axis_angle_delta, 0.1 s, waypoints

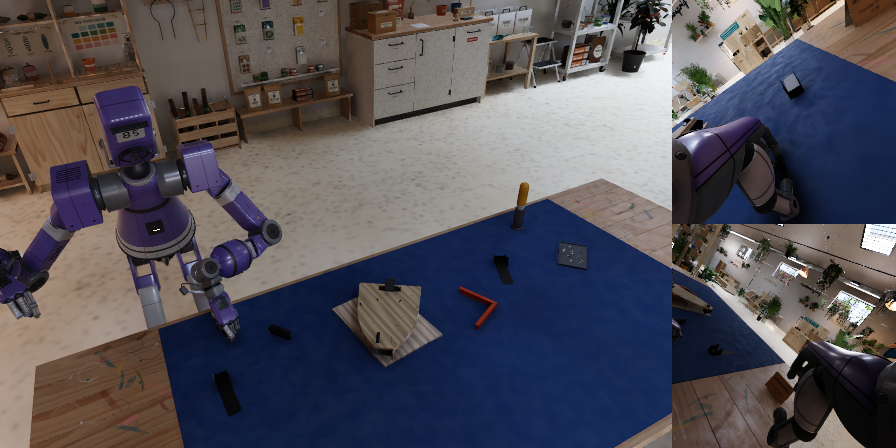R 397 -340 261, 37 20 -91, 79 45 42, 29, tips 16 16 107, 16 77 108, 6 43 74, -10 40 66. L 416 115 -4, 0 0 -100, -98 -21 0, 20, tips 17 -22 107, 17 -72 107, 6 -44 74, -10 -40 66. Base. Camera 1569 20 1104, -77 33 -54, 42 90 -5

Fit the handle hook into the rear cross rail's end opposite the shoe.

right position: 0.1 0.0 -0.1; rotation: -0.04 0.99 -0.11 0.3; thumb: 0.0 0.0 0.0; index: 0.0 0.0 0.0; middle: 0.0 0.0 -0.1; ring: 0.0 0.0 0.0
left position: 0.0 0.0 -0.1; gripper: 2.1; thumb: 0.0 0.1 0.0; index: 0.0 0.2 0.0; middle: 0.0 0.0 -0.1; ring: 0.0 0.0 0.0
base: 0.0 0.0 0.0
